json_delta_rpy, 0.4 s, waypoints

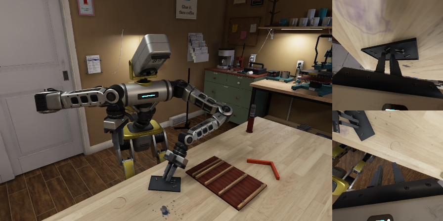R 384 -225 255, 0 0 -100, 77 -64 0, 27. L 389 -15 24, 24 -60 -76, 93 37 0, 13. Base. Camera 1121 -346 679, -85 38 -36, 41 91 0

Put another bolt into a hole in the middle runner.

{"left": {"position": {"x": -3.9, "y": -3.8, "z": -1.6}}, "base": {"forward": 0.1, "left": 0.0, "turn_left": 0.0}}
